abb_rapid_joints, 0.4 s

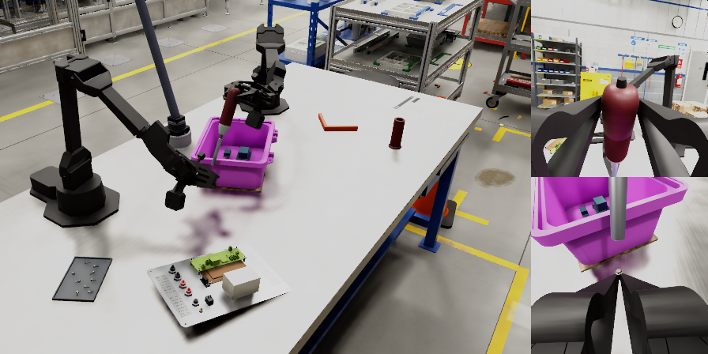R joints 14 5 127 60 58 61, 347 -247 85, -7 74 -67, 100 8 -1, 2. L joints 53 36 66 114 47 66, 357 -141 311, -9 -98 16, -100 9 2, 35. Camera 1161 -1195 852, -47 72 -52, 83 56 3
T_ROB_R: MoveAbsJ [13.7,5.0,126.7,59.6,58.2,61.3], vmax, fine, tool0;
T_ROB_R: g_MoveTo 1.8;
T_ROB_L: MoveAbsJ [52.5,35.7,65.7,114.4,47.2,65.6], vmax, fine, tool0;
T_ROB_L: g_MoveTo 35.0;

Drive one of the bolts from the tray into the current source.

T_ROB_R: MoveAbsJ [12.1,2.8,129.5,68.2,59.2,62.4], vmax, fine, tool0;
T_ROB_R: g_MoveTo 0.0;
T_ROB_L: MoveAbsJ [52.5,35.7,65.7,114.6,47.2,65.3], vmax, fine, tool0;
T_ROB_L: g_MoveTo 24.9;
